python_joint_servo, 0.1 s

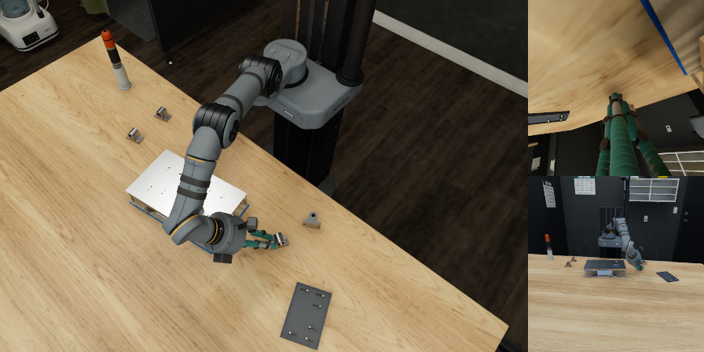R joints -13 -8 66 63 2 99 -22, 488 314 25, -58 34 -74, -12 -93 -34, 17. Torso joints 654. Base. Camera 863 641 1080, -42 -38 -83, -67 74 0
arm.servo_j([-0.233, -0.142, 1.144, 1.091, 0.034, 1.736, -0.385])
arm.gripper.move(0.017)
torso.move(0.654)
base.move(0.000, 0.000, 0.000)

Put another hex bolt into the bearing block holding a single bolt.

arm.servo_j([-0.233, -0.142, 1.142, 1.092, 0.033, 1.737, -0.384])
arm.gripper.move(0.018)
